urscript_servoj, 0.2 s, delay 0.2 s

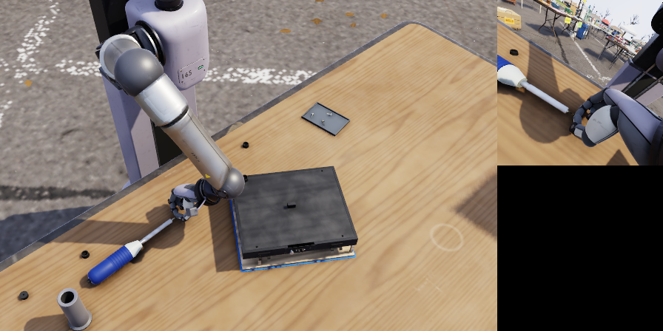R joints 128 18 13 101 -39 -76 -145, 371 -249 774, 0 -38 -92, -100 -1 0, 0, tips 15 34 91, 16 42 91, 5 37 56, -8 35 50. Torso joints 647. Base. Camera 993 -588 1788, -48 43 -77, 66 75 1
servoj([2.2297, 0.3138, 0.2229, 1.7706, -0.6800, -1.3289, -2.5251])
rq_move(255)
set_thumb([0.015, 0.034, 0.091])
set_index([0.016, 0.042, 0.091])
set_middle([0.005, 0.037, 0.056])
set_ring([-0.008, 0.035, 0.050])
set_torso([0.647])
set_base([0.000, 0.000, 0.0000])

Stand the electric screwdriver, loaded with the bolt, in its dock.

servoj([2.2852, 0.3173, 0.2269, 1.7922, -0.6674, -1.3636, -2.5291])
rq_move(237)
set_thumb([0.014, 0.024, 0.091])
set_index([0.015, 0.055, 0.092])
set_middle([0.005, 0.037, 0.059])
set_ring([-0.008, 0.034, 0.054])
